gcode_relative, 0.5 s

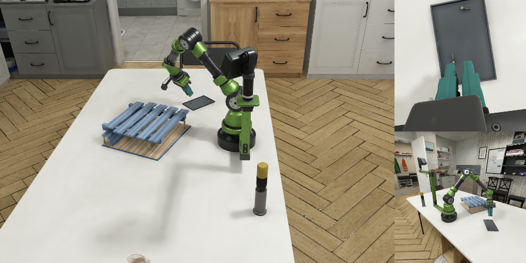R 241 -339 77, -37 -34 -87, -68 73 1, 10. Camera 27 1501 971, 8 -85 -52, -100 -8 -3

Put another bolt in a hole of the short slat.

G91 G1 X-6.5 Y-23.2 Z-24.1 A-0.2 B0.3 C-0.5 S10.0
